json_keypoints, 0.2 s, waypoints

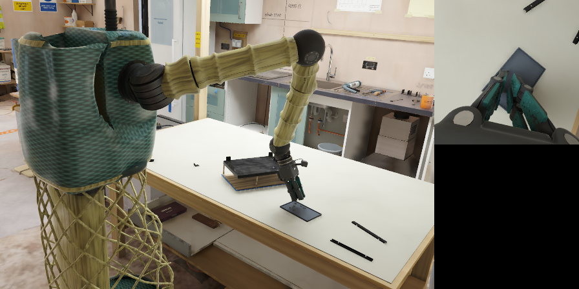R 615 -489 57, 14 -42 -90, -95 -31 0, 13. Base. Camera -679 -1274 800, 67 66 -34, 71 -70 4
{"arm": {"points": [598.6, -438.6, 164.6, 630.8, -483.4, 56.8, 599.7, -493.6, 56.7]}, "base": [0.0, 0.0, 0.000]}

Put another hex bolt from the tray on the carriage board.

{"arm": {"points": [596.2, -441.9, 158.2, 629.4, -488.0, 51.2, 598.5, -498.6, 51.2]}}
